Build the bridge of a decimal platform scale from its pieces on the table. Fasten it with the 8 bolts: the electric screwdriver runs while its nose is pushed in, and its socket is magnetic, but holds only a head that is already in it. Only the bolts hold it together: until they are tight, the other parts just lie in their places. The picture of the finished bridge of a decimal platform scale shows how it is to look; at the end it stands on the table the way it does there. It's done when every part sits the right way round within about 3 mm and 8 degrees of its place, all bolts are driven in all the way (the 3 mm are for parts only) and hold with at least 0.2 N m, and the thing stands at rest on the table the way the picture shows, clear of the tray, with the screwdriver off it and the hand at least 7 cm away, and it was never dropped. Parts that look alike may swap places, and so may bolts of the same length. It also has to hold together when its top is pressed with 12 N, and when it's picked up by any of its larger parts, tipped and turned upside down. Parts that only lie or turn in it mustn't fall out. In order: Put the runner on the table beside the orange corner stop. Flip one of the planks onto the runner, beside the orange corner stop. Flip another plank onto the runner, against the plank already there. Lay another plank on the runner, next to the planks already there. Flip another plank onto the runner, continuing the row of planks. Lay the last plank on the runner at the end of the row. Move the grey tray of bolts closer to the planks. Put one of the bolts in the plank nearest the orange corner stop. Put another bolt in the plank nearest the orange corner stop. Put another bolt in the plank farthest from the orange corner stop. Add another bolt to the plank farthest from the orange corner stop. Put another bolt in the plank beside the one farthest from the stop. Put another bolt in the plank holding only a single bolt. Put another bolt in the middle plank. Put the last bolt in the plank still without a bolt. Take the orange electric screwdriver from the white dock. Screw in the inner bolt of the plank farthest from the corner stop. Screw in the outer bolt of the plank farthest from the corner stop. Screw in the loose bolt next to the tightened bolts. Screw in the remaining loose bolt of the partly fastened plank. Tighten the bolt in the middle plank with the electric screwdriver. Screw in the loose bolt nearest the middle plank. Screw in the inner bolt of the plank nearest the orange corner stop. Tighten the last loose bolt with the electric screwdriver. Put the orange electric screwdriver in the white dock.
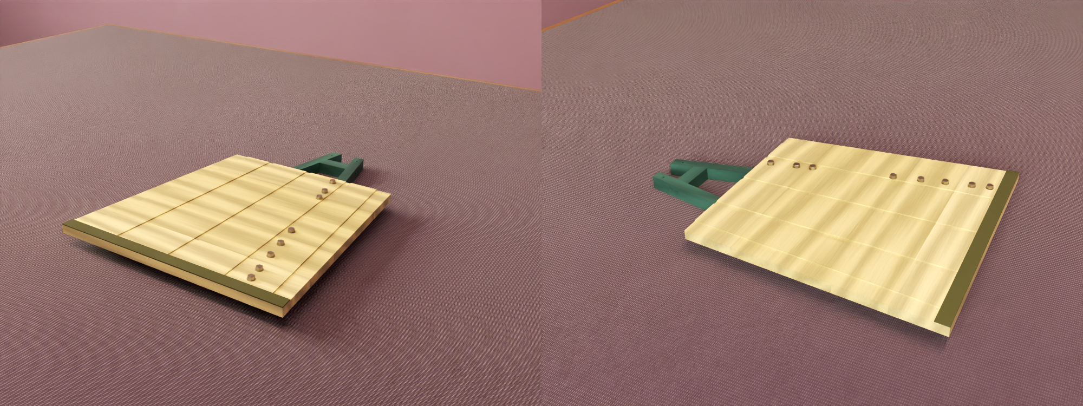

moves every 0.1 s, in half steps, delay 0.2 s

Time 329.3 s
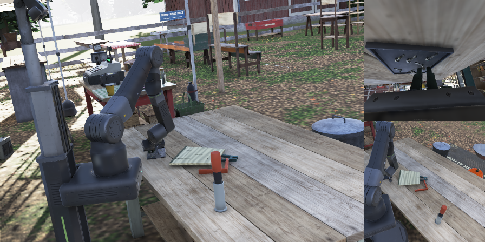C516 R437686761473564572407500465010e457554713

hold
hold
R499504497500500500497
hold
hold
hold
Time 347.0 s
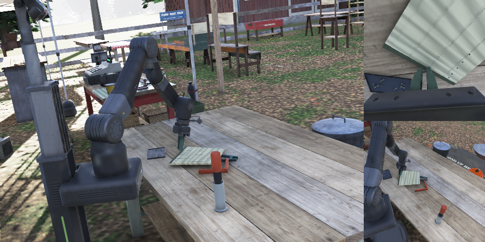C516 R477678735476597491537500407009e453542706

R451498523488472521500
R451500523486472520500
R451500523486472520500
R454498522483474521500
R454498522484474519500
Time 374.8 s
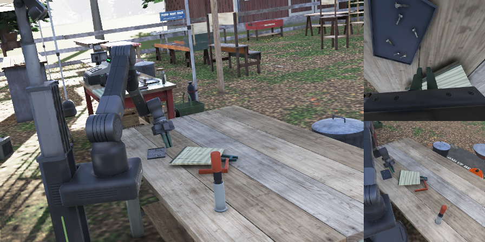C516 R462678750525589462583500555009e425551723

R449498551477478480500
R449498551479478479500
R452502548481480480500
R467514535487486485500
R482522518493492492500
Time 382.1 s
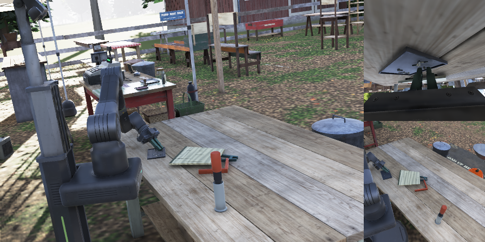C516 R451686763558565451565500576009e406576736

R501504498499498502497
hold
hold
R502504496500500500505
hold
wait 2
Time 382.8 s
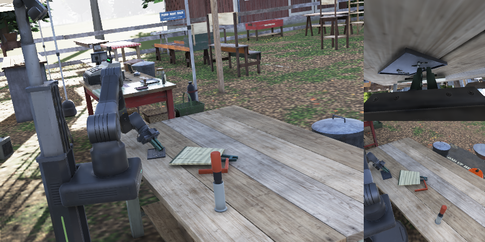C516 R451686763559564451564500577009e406576736

R501504498501500503505
hold
hold
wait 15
R500492496
R501468494505502504500
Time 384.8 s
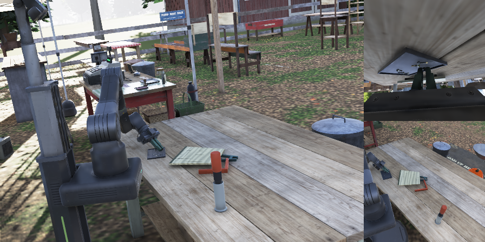C516 R451686763558564451564501577006e406576736

R503456488509504509500
R507470477515508519500
R509488469521510526500
R509496469524512527500
R508498470525512526500
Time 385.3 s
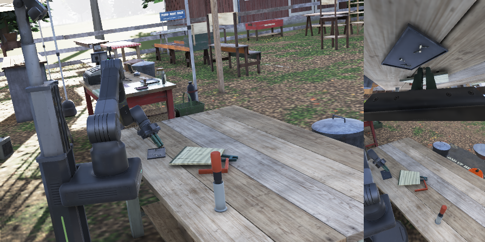C516 R452679760550574455567501574006e409566732

R508500470525510526500
R508498470525510526500
R510496471525510526500
R510496471526510524500
R509496473528512525500
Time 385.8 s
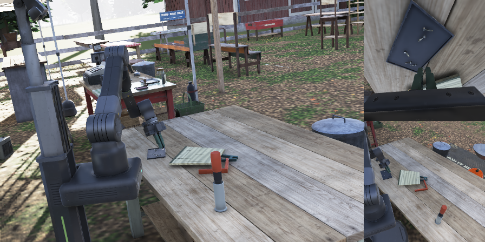C516 R454679752526592471574500567006e418550723

R509496473529512523500
R510494471529510523500
R510494471527510522500
R510494469528512520500
R513492464528514520500
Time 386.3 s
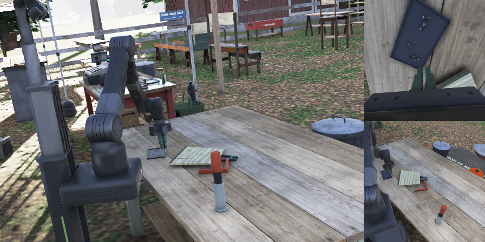C516 R457678745503600495580500559006e429539713

R517490457529516519500
R521488448527518518500
R526488437526520515500
R532486431525524512500
R536486422523526511500
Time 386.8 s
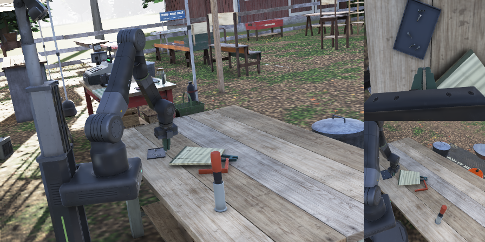C516 R462676734488597522588500547006e441532701

R537486425522526511500
R533492432519522507500
R524504447515516505500
R512522470508510502500
R504528487504504502500
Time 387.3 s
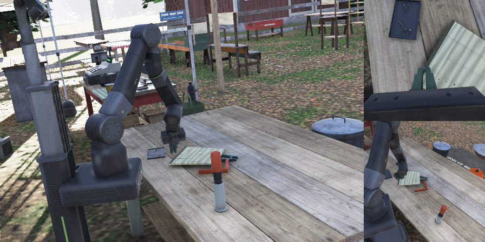C516 R471673714489589544597500525006e459528684

R500516496
hold
hold
hold
hold
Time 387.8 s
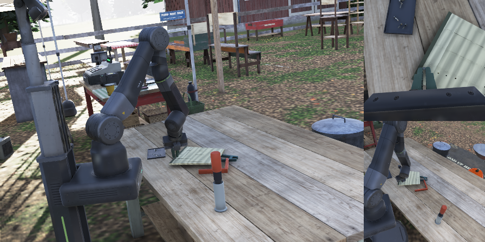C516 R472677712489588547597500522006e468532682

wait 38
R499504497
R499512497
R499516497
R498510499
R497504501
R499502502
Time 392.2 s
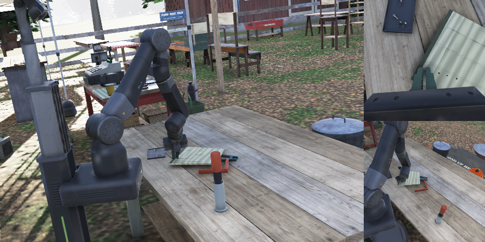C516 R472680712489588547597500523006e470534683

R499502502
R498502499
hold
hold
hold
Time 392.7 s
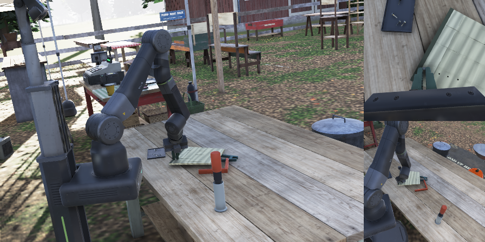C516 R472681712489588546597500523006e470535684

hold
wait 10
R499500497
R499502497
hold
hold
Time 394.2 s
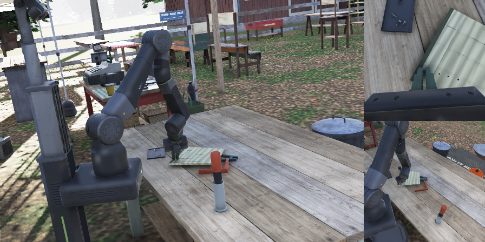C516 R472681712489588547597500523006e470535684

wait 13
R498500499
R499500497500500500514
R499500497500500500507
hold
hold
hold
hold
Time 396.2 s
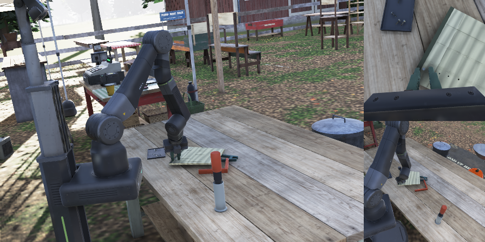C516 R472682712489588547597501523014e471536684

hold
hold
hold
hold
hold
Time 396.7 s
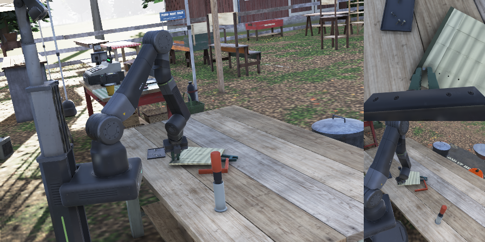C516 R472682712489588547597501523013e471536684

hold
hold
hold
hold
hold
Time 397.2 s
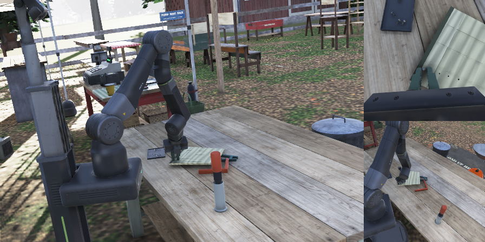C516 R472682712489588547597501523013e471536684

hold
hold
hold
hold
hold
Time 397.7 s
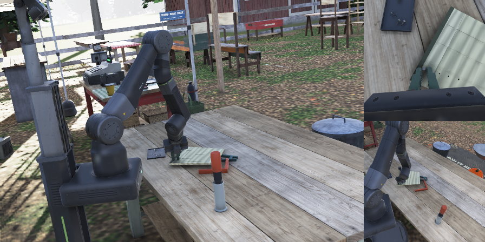C516 R472682712489588547597501523013e471536684

hold
hold
hold
hold
hold
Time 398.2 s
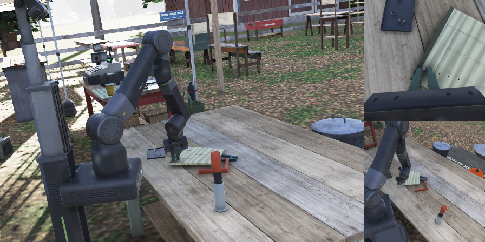C516 R472682712489588547597501523013e471536684

hold
hold
hold
hold
hold
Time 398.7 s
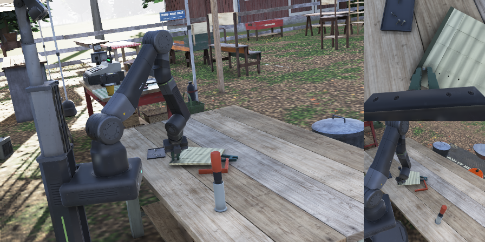C516 R472682712489588547597501523013e471536684

hold
hold
hold
hold
hold
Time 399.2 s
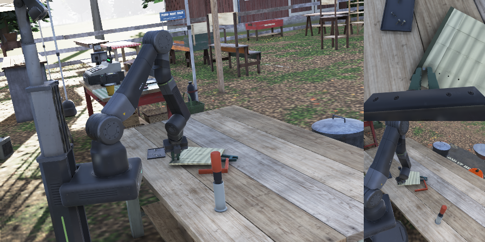C516 R472682712489588547597501523013e471536684

R498494499
R494474504495496497500
R484460510488492497500
R473474518481484493500
R465496525473480491497
R463504531472478489506
R463502531471478486500
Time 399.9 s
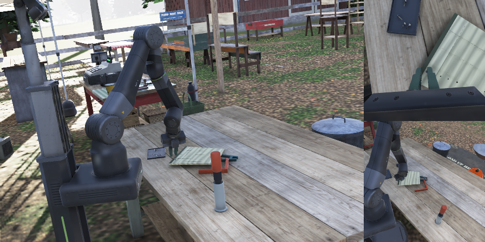C516 R469676714488592539596500529013e460530686

R465502530471478486500
R467502531474478485500
R468502529475478483500
R468502529475478483500
R468502529474478481500
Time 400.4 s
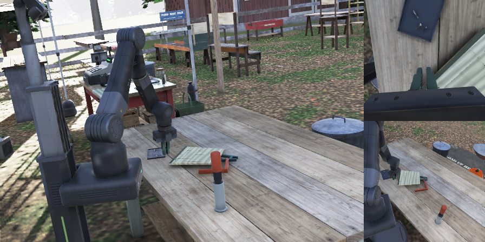C516 R460677723493599511587501548009e440530700

R470502530477478480500
R470502530477478480500
R470502530477478480500
R471500532479476479500
R471500532480476477500
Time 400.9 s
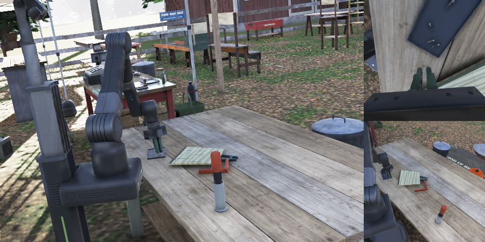C516 R451678732511599487576500566009e424535710

R471500532480478477500
R473498533481478475500
R473498533484478474500
R472498535485478475500
R472498535485478475500
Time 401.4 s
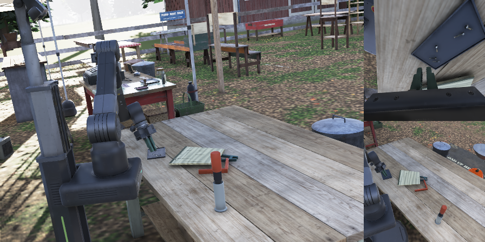C516 R443678741536589473560500580009e409543718

R471496537485478472500
R471496537487476472500
R474500534488478474500
R481512526492484480500
R489522517495490487500
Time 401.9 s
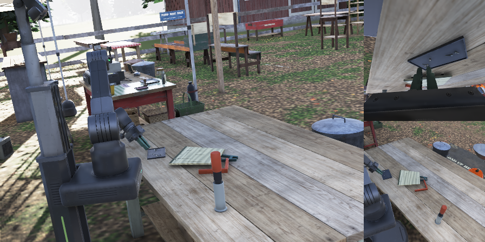C516 R435677751562573472541500591009e394554724

R496516507499494493500
hold
hold
hold
hold
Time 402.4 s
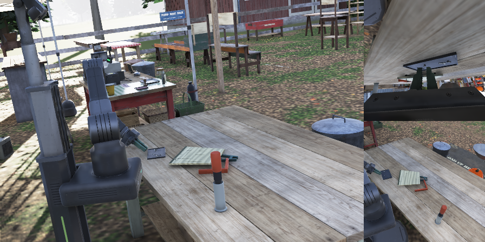C516 R432681756572564475533500594009e388562728

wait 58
R504500497
R514504494500508500500
R529510490499516502500
R540512486499520502500
R542514483500522500500
R531514486500516500500
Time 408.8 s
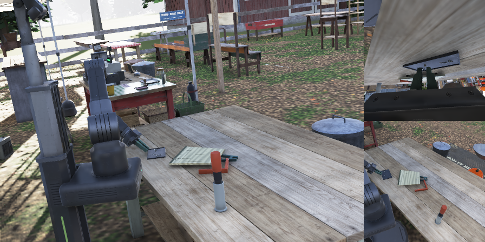C516 R435682755570565471538500592009e391563729

R520512492500510500500
R509510495
R505510498
R503506499
R502504496
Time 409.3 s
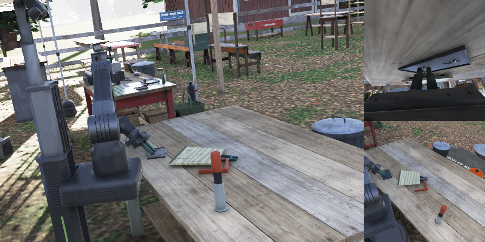C516 R442685752566565462550501587009e397567732

R502504496500500500497
R501504498
hold
hold
hold
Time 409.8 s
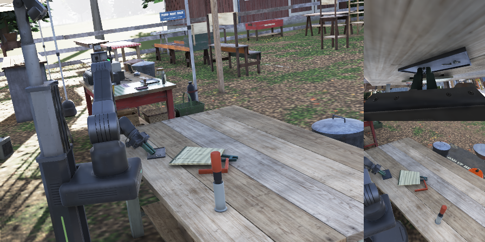C516 R442686752566564461550500587006e397568732

hold
R501504498501500503497
R501504498501500503505
hold
hold
hold
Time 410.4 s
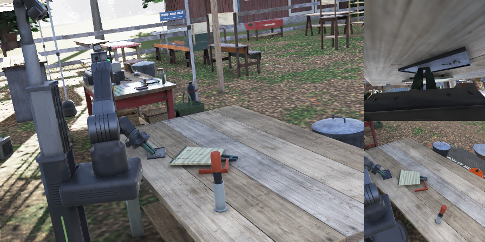C516 R442686752566564461550501587006e397568732

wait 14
R502496496
R505472494503498504500
R512456488506496510500
R522464477510492520500
R531482468513488528500
R535492466516486532500
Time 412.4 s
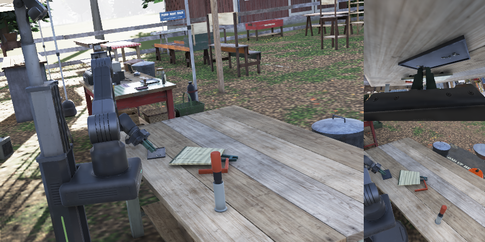C516 R443681751564567464549500587006e398561729

R535494466515486534500
R533496465515486534500
R533496465515486534500
R533496465512486535500
R533494465510488534500
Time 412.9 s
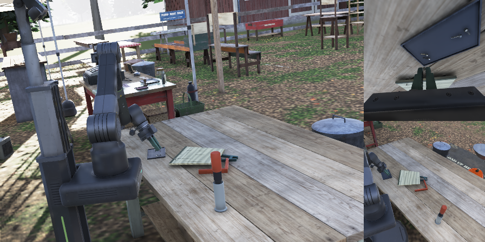C516 R451678742545587481537501593006e412544719

R533494465510488534500
R534494463509486536500
R533492465507486535500
R530492466506486534500
R529492463506486534500
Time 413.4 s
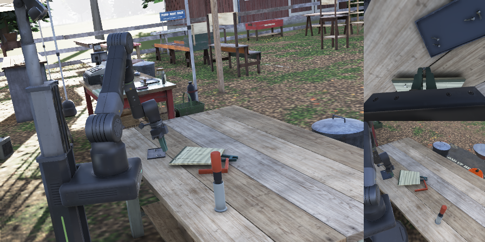C516 R460677733516599495525500597006e429534708

R529490463505486536500
R528490460505486536500
R528490460504484538500
R528490460504484538500
R528490460503486535500
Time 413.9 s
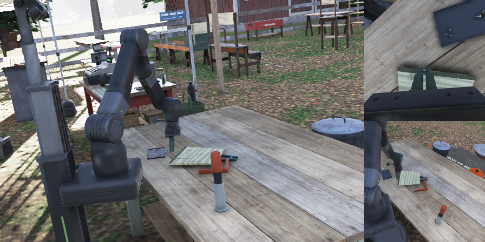C516 R469675723485599502513500599006e447532699

R526494461502488532500
R522502468500490527500
R512520479498492517500
R503528490498496508500
R499518497
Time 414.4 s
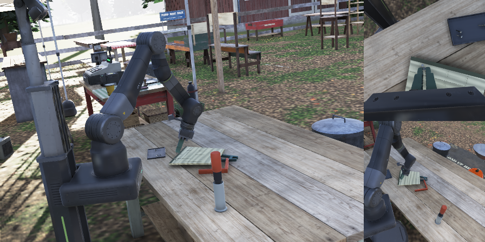C516 R476673714455589501501499600006e464538693

hold
hold
hold
hold
hold
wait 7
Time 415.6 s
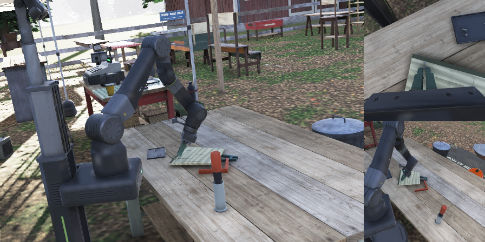C516 R477677713452588499499500600006e468542695

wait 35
R499504497
R502514496
R502518496
R499510497
R496504498
R495502497
hold
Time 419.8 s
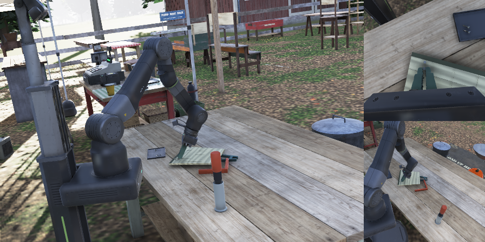C516 R477680713452588499499500600006e469544696

R498502499
hold
hold
hold
hold
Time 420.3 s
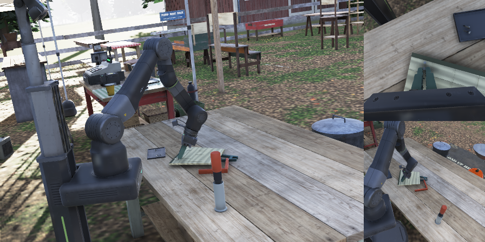C516 R477680713452588499499500600006e469544696

hold
hold
hold
hold
hold
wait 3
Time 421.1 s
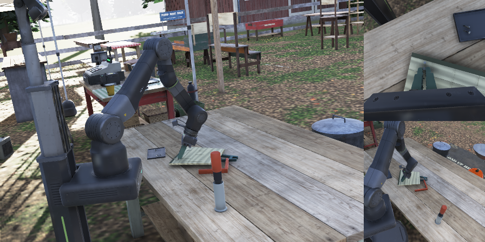C516 R477680713452588499499500600006e469544696

hold
hold
hold
R498500499
R498496499
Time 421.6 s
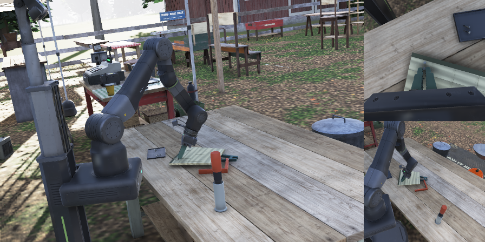C516 R477680713452588499499500600006e469544696

hold
R498498499
R498502499
R498504499
hold
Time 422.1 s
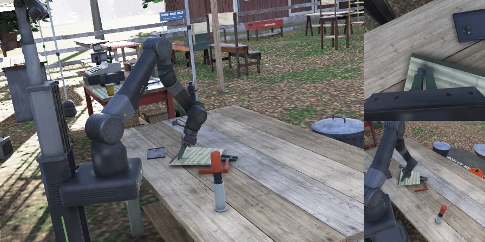C516 R477680713452588499499500600006e469544696

R496500498
R496500498
R498500499
R498500499
hold
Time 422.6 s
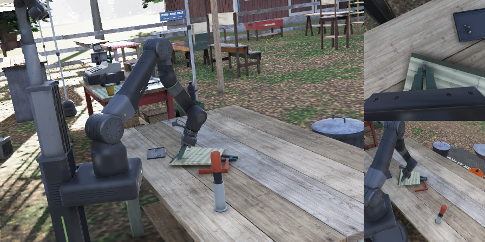C516 R477681713452588499499500600006e469545697

hold
hold
hold
hold
hold
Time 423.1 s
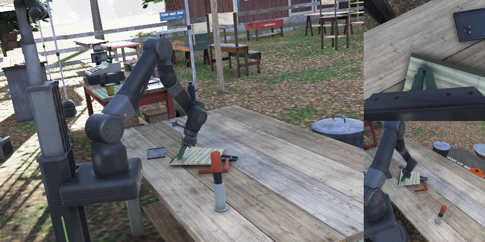C516 R477681713452588499499500600006e469545697

hold
hold
hold
hold
hold
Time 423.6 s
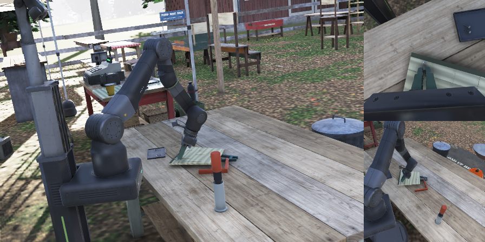C516 R477681713452588499499500600006e469545697

hold
R498500499
R498502499
R498504499500500500515
R498502499500500500507
